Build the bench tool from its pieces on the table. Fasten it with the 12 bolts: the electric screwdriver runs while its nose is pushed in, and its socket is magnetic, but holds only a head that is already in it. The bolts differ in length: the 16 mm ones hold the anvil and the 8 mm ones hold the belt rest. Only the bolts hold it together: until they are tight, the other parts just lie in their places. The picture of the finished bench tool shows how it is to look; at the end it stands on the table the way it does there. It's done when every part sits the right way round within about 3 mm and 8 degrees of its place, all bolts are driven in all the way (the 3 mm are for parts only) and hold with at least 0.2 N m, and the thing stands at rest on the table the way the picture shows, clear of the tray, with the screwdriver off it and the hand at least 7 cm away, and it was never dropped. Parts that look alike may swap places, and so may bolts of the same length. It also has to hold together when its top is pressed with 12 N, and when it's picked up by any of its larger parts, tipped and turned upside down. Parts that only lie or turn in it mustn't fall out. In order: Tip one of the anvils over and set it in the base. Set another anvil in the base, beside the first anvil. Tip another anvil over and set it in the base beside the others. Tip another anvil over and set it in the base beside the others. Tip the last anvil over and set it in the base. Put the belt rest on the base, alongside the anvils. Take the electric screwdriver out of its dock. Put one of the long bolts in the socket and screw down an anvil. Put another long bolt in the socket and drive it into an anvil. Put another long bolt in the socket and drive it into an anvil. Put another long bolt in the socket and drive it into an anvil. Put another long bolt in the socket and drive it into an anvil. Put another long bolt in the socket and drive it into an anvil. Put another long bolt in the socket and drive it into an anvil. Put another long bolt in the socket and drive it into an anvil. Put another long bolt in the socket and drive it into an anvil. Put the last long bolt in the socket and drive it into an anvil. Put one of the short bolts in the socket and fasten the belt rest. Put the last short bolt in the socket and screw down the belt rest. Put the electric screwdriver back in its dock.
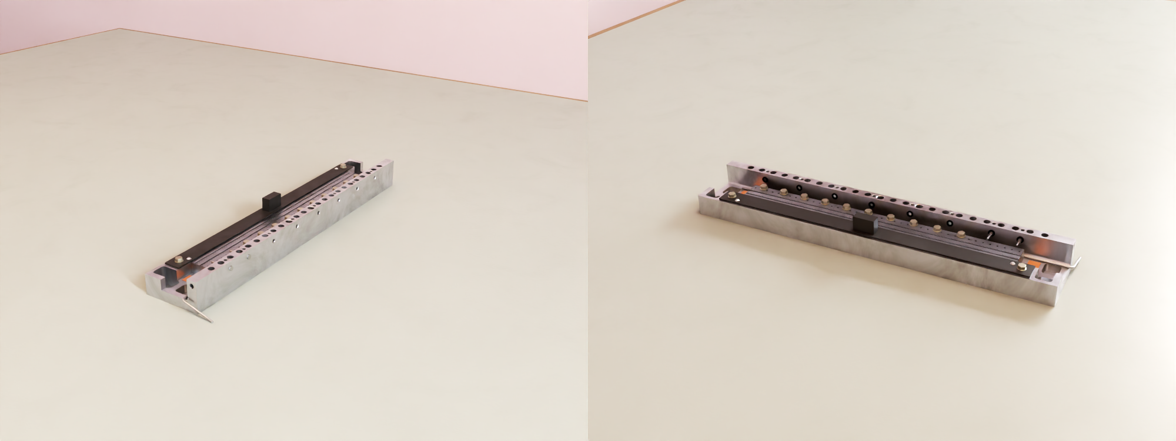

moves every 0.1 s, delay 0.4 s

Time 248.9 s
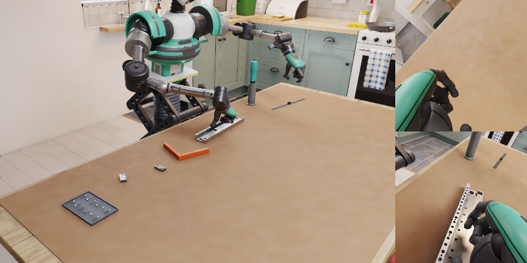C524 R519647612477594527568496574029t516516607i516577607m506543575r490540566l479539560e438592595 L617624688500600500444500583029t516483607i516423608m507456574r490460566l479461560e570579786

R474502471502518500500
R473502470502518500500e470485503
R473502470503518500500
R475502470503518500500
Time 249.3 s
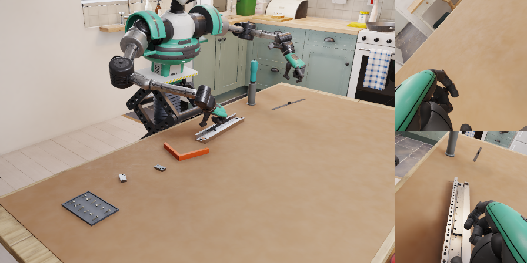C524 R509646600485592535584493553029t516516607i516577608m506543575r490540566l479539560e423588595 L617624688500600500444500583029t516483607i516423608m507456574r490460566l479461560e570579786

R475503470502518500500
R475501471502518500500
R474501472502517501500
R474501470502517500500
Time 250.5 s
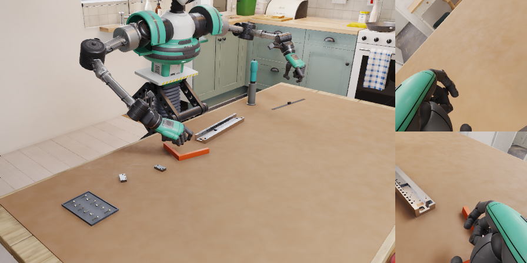C524 R477648561519588543596492474029t516516607i516577608m506543575r490540566l479539560e397573602 L617624688500600500444500583029t516483607i516423608m507456574r490460566l479461560e570579786

R473500472502517501500
R474500472502518501500
R477502475502516500500
R485501484501511500500
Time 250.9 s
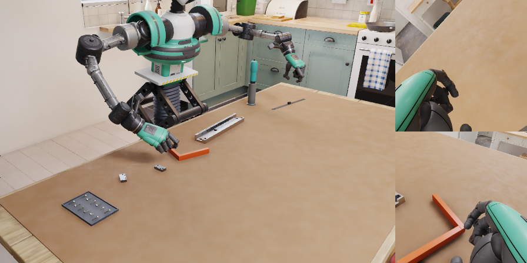C524 R468649551529587541588493452029t516516607i516577608m506543575r490540566l479539560e395570603 L617624688500600500444500583029t516483607i516423608m507456574r490460566l479461560e570579786

R492501491500506500500
R495500495500504500500
R495500495500503500500
R494499495500503500500
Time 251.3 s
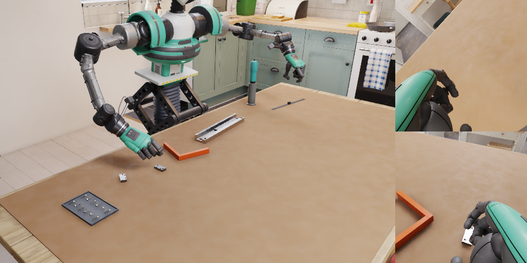C524 R459649540537586536575495434029t516516607i516577608m506543575r490540566l479539560e394568604 L617624688500600500444500583029t516483607i516423608m507456574r490460566l479461560e570579786

R494500495500504500500e497502502
R494500495500504500500
R492503495501505500500
R492503495501505500500
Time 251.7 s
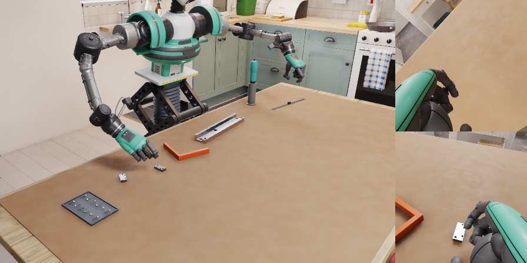C524 R456649538539586534572495430029t516516607i516577608m506543575r490540566l479539560e394568604 L617624688500600500444500583029t516483607i516423608m507456574r490460566l479461560e570579786

R491499489500507500500e497503502
R483500482501512500500e494509505
R474501477502516500500
R473501472502518500500e497514504
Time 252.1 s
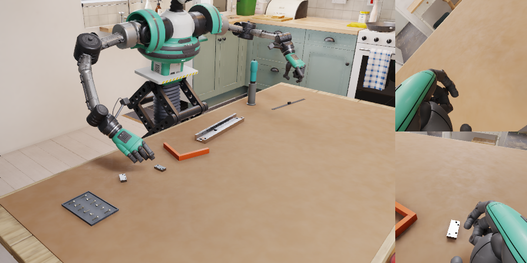C524 R454649535541585532567496426029t516516607i516577608m506543575r490540566l479539560e393569604 L617624688500600500444500583029t516483607i516423608m507456574r490460566l479461560e570578786

R476499470502518500500
R477503472502517500500e502520503
R482505477501514500500
R489513487501509500500
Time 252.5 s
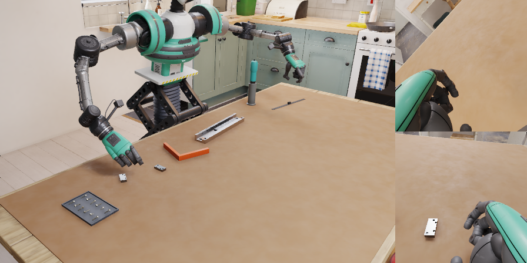C524 R445649525547585525550498413029t516516607i516577608m506543575r490540566l479539560e391573606 L617624688500600500444500583029t516483607i516423608m507456574r490460566l479461560e570579786

R496513494
R499508499
hold
hold
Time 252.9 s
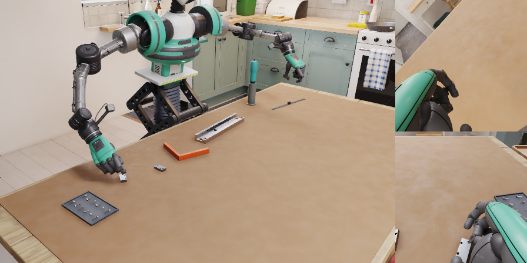C524 R437653516552584517531500405029t516516607i516577608m506543575r490540566l479539560e393581607 L617624688500600500444500583029t516483607i516423608m507456574r490460566l479461560e570579786

hold
hold
hold
hold
hold
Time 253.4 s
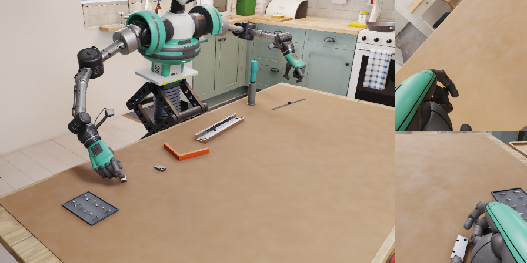C524 R437654515552584517531500405029t516516607i516577608m506543575r490540566l479539560e394583607 L617624688500600500444500583029t516483607i516423608m507456574r490460566l479461560e570579786

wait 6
R500501500
R500503500
R499505500500501500500
R499505500
R499505500
R499504500
R500504500
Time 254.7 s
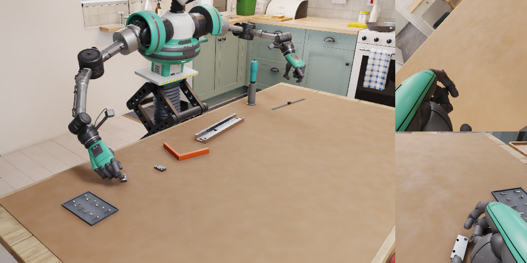C524 R437655515552584516530500405029t516516607i516577608m506543575r490540566l479539560e394584607 L617624688500600500444500583029t516483607i516423608m507456574r490460566l479461560e570579786

R500505499
R500505500
R500504500
R500504500
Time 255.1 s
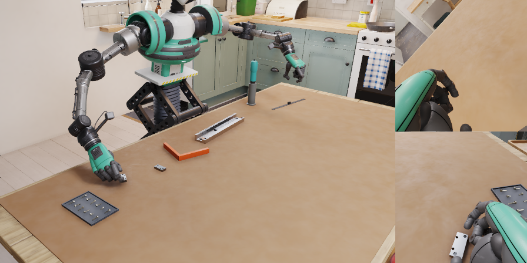C524 R437658515552584516530500405029t516516607i516577608m506543575r490540566l479539560e395586607 L617624688500600500444500583029t516483607i516423608m507456574r490460566l479461560e570579786

R500503500
R500503501
R500503501
R500503500
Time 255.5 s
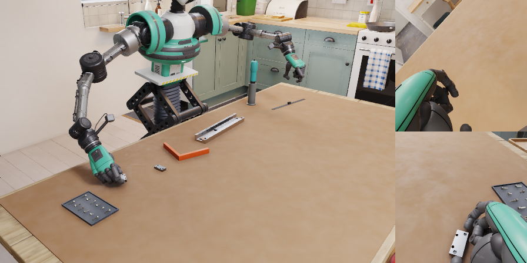C524 R437659515552584516530500405029t516516607i516577608m506543575r490540566l479539560e397588607 L617624688500600500444500583029t516483607i516423608m507456574r490460566l479461560e570579786

R500504500
R500500500
hold
hold
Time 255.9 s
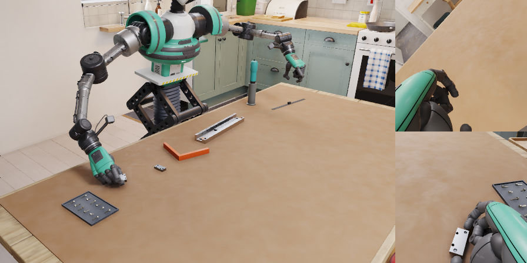C524 R437660515552584516530500405029t516516607i516577608m506543575r490540566l479539560e397589607 L617624688500600500444500583029t516483607i516423608m507456574r490460566l479461560e570579786

hold
Ri500501500
hold
Rt500500499
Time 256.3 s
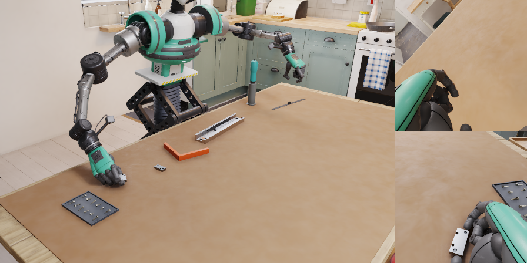C524 R437660515552584516530500405028t516517607i516577608m506543575r490540566l479539560e397589607 L617624688500600500444500583029t516483607i516423608m507456574r490460566l479461560e570579786

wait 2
Rt500501500i500499500
Rt500505500i500495500
hold
Rt501504500i501495500
Rt500498500i500498500
Rt500501499i500497499m500500499l500500499
Rt500505499i501494498m500500497r500500497l500500497
Rt500509498i501492497l501500497
Rm500500497r500500497
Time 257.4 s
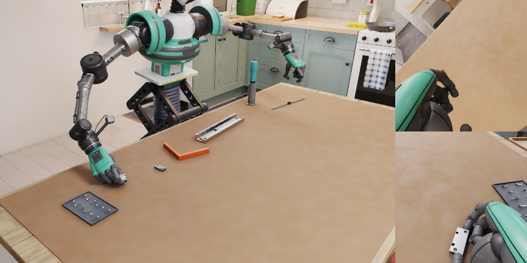C524 R437660515552584516530500405022t517521607i517573608m506543575r490540566l479539560e397589607 L617624688500600500444500583029t516483607i516423608m507456574r490460566l479461560e570579786

Rt501510497i502491497m500500497r500500497l501501498
Rm500500497l500500498
Ri501490497m500500497r500500497l500500498
Ri501490497m500500497r500500497l500500498
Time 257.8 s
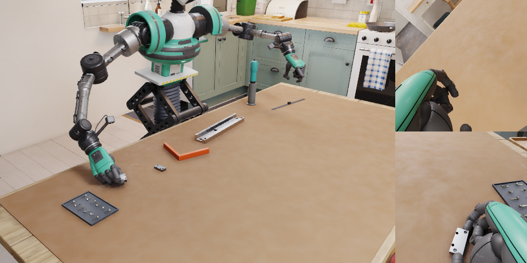C524 R437660515552584516530500405022t516521606i517571607m506543572r490540563l479539557e397589607 L617624688500600500444500583029t516483607i516423608m507456574r490460566l479461560e570579786

R501499500500500501500m500500497l500501498
R500498500499501504500m500500497r500501498l500501498
R500497500498501508500m500500497r500501498l500501498
R500495500496500513500m500501498
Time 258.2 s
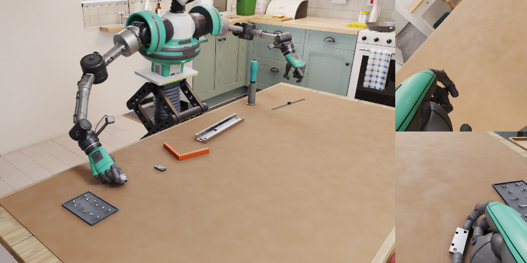C524 R437660515552584516530500405021t517521606i517572608m506543567r490540559l479540554e397589607 L617624688500600500444500583029t516483607i516423608m507456574r490460566l479461560e570579786

R501494500495500516500r500501499l500501499
R501494501495500517500m500501499
R500496501495500518500r500501499
R500496501495500518500r499501499
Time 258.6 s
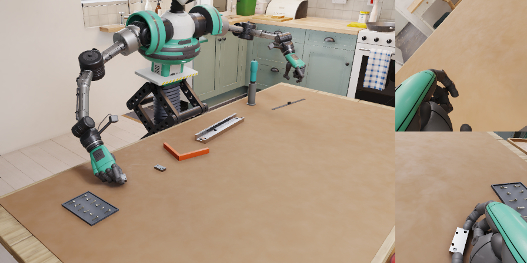C524 R436659515542590513529500404021t517521606i517572608m506544564r490541557l479541552e394582606 L617624688500600500444500583029t516483607i516423608m507456574r490460566l479461560e570579786

R500496500494499518500r499501499
R501497500494499518500
R501499501495500518500r500501500
R501498500495501518500
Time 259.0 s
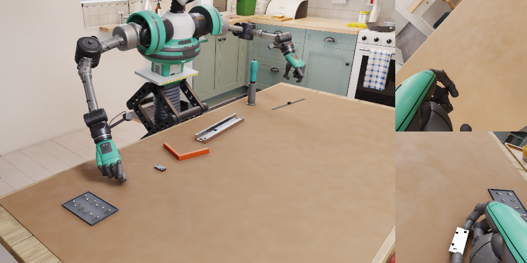C524 R435658515513599504529500404022t517521606i517572608m506545563r490542556l478542551e393570604 L617624688500600500444500583029t516483607i516423608m507456574r490460566l479461560e570579786

R500498500494500518500
R500498500494500518500
R500498500494500519500
R501499500494500519500
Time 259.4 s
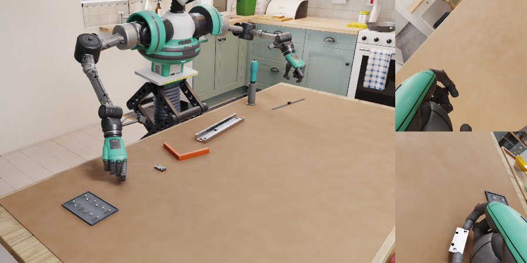C524 R435657515487599496529500404022t517521606i517572608m506545563r490543556l478542551e394570604 L617624688500600500444500583029t516483607i516423608m507456574r490460566l479461560e570579786

R501499500494500518500
R501500500495500518500
R501501500495500518500
R500502500495500518500
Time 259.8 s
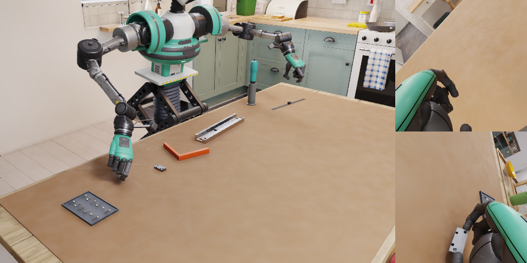C524 R434656514461591488529499404022t517521606i517571608m506545563r490543556l478542551e395577604 L617624688500600500444500583029t516483607i516423608m507456574r490460566l479461560e570579786

R500501500495500517500
R500501501496499514500
R500501501497500509500
R500500500498500505500
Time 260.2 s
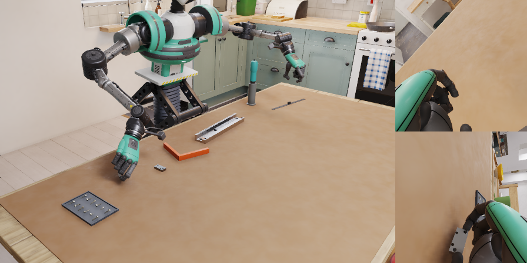C524 R433656514438576481529500404022t517521606i517571608m506545563r490543556l478542551e400586604 L617624688500600500444500583029t516483607i516423608m507456574r490460566l479461560e570579786

hold
hold
hold
hold
